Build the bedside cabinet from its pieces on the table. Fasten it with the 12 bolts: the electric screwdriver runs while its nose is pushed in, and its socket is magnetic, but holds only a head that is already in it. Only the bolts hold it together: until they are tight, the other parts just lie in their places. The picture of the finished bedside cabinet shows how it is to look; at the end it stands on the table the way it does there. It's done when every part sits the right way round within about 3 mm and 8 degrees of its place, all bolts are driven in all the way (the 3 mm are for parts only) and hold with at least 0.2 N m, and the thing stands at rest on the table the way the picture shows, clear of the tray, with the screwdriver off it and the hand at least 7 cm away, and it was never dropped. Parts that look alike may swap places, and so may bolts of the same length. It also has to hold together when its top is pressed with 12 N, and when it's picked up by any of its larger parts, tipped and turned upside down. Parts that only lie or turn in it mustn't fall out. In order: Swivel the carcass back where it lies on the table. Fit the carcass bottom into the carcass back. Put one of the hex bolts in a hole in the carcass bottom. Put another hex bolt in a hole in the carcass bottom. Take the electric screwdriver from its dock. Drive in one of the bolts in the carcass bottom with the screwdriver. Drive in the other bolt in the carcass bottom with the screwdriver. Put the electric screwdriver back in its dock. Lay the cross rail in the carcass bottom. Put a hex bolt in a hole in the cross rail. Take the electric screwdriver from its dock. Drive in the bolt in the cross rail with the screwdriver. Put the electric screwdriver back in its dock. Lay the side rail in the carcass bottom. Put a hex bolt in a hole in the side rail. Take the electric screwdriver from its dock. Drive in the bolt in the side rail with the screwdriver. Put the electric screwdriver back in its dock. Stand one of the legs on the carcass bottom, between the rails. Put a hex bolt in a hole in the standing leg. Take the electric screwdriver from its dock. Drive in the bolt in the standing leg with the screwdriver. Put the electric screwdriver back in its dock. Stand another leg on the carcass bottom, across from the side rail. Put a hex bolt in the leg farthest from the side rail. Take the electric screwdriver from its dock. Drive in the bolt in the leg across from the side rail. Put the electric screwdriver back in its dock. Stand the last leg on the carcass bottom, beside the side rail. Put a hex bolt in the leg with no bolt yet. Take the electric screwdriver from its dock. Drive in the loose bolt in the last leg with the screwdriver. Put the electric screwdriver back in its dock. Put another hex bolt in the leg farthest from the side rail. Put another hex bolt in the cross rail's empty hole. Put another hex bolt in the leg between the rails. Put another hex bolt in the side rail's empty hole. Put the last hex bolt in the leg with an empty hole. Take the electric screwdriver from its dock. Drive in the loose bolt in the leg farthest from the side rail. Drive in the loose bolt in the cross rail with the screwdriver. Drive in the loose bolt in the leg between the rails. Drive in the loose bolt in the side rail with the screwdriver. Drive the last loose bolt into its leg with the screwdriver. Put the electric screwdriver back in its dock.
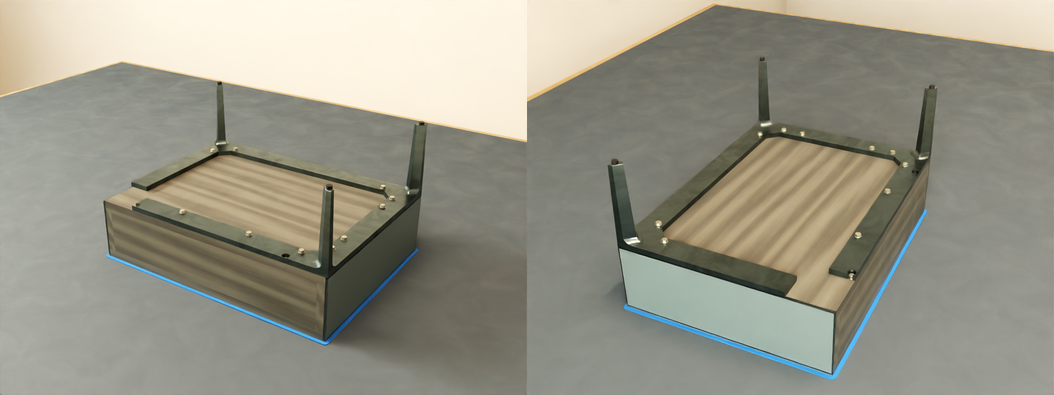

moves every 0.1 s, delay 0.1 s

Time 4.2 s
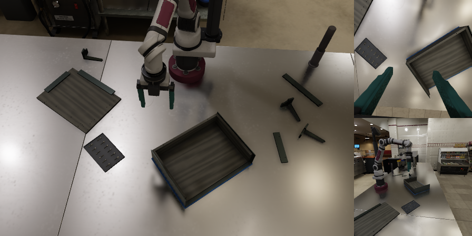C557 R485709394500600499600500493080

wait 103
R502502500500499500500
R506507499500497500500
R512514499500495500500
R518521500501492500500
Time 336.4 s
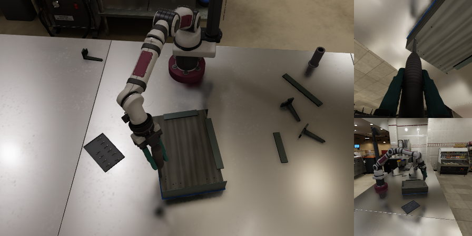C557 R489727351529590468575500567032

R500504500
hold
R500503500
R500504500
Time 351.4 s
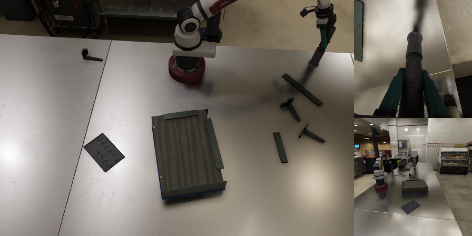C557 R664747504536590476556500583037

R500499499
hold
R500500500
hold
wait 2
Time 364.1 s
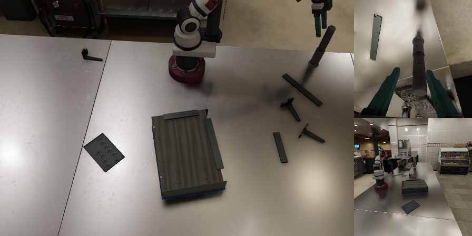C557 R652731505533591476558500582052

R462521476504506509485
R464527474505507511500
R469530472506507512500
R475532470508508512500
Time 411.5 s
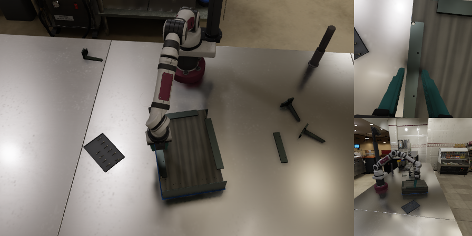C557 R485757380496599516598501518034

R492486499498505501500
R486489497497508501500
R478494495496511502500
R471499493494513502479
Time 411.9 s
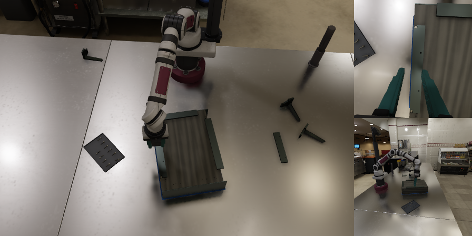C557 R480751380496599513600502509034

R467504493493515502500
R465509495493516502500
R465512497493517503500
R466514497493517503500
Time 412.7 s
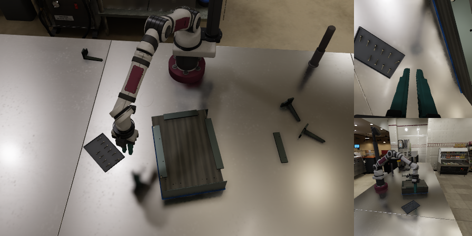C557 R452759376493600496593505463013

R466519501492517502500
R467520502493515502500
R471520503494514502500
R477517503494511502500
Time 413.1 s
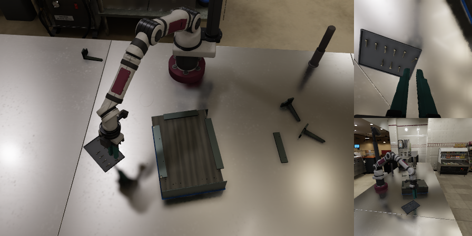C557 R440766377490599489583502444013

R484513503496508502500
R489507502498505501500
R495503501499502501500
hold
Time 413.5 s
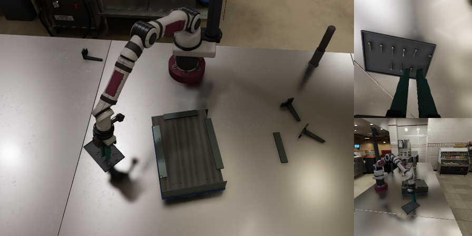C557 R432772378486598485575500434013

hold
hold
hold
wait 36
R500503500500501500500
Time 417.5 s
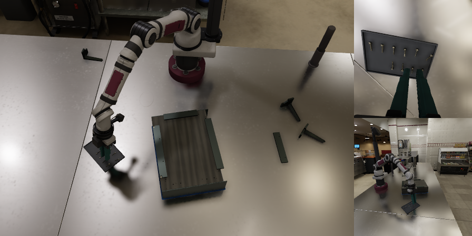C557 R432772378486598484575500434013

R500506500500502500500
R500510500500502500500
R500513500500502500500
R500512500500502500500
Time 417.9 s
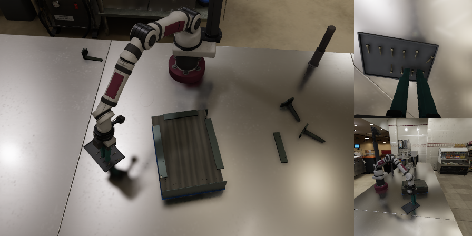C557 R432775378485598485574500432013

R499508500
hold
hold
R500501499500500500487
hold
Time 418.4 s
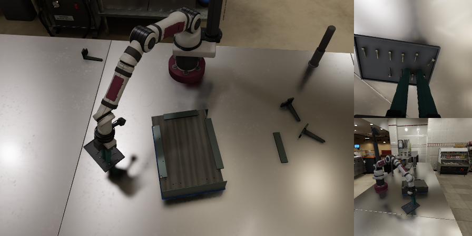C557 R432778378486598485573500431013

hold
hold
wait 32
R499499500
R499496500
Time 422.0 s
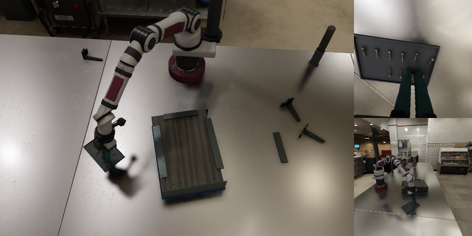C557 R432777378485598485573500431006

R501491501500501499500
R503486502501502498500
R507484505503503496500
R511483509505504493500
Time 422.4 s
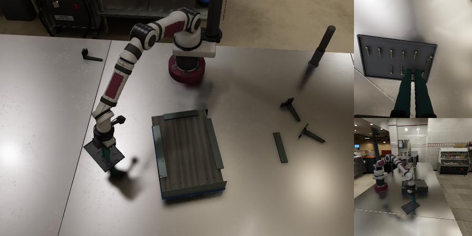C557 R433773378487598486571500430006

R516484514506506490500
R520487517508508488500
R523489518509508486500
R525491518510508485500
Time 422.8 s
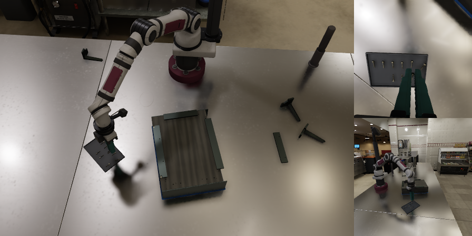C557 R440767384500600496564497423006

R526492517509508484500
R527493517509509484500
R527492515509509484500
R527491513508508484500
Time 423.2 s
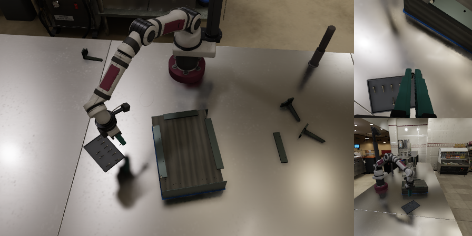C557 R452763392524597508552494415006

R526491511508508483500
R526490509508508483500
R526490507507508483500
R526488506507508483500
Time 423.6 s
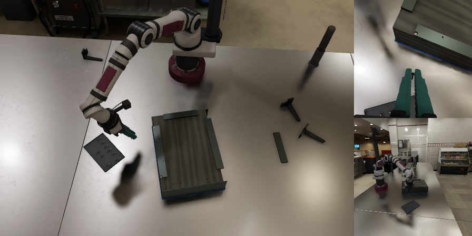C557 R461759395543589513542493410006

R525488505507508483500
R524487502506508483500
R522487499506508483500
R520487498506508483500
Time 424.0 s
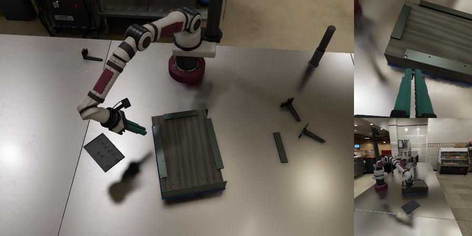C557 R473753397567573514528493404006

R518487497505508483500
R518488495505508483500
R517490493505508483500
R515492493505508483500
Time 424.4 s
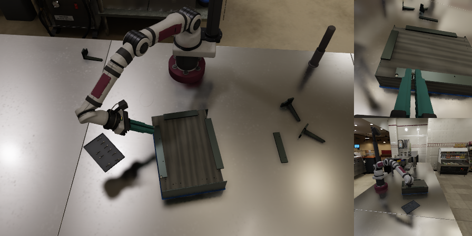C557 R480748395583554510515495401006

R512496493504507484500
R510501493503506486500
R507505495502505490500
R504507497501504494500
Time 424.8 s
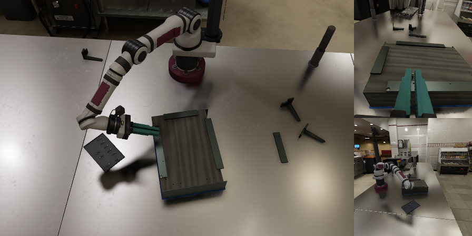C557 R485748392593536505506498400006

R502508499501502497500
R500508499
R500505500
R500502500
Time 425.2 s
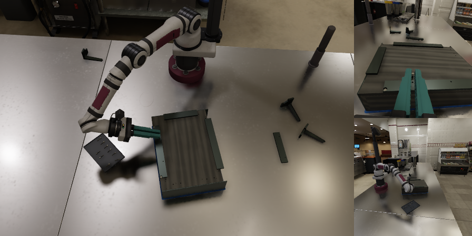C557 R485751392594534504504499400006

hold
hold
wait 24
R500501499
R501503498
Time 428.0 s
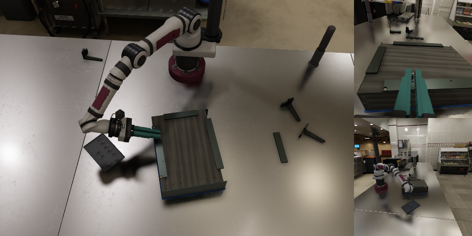C557 R485751391594534504504499400006

R501504498
R501505499
R500504500
R499503500
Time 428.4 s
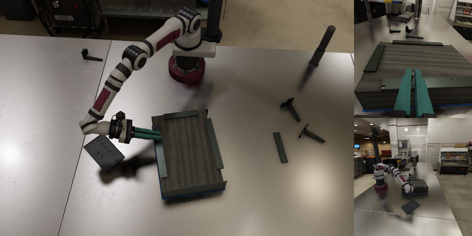C557 R486753391594534504504499400006

hold
R499502500
R500501500
hold
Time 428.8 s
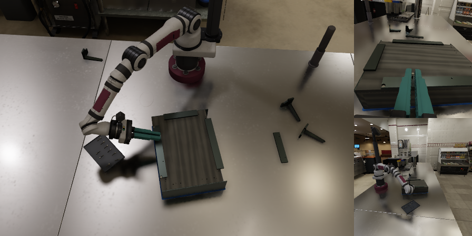C557 R485754391594534504504499400006

hold
R499501499
R500502499
R500504500
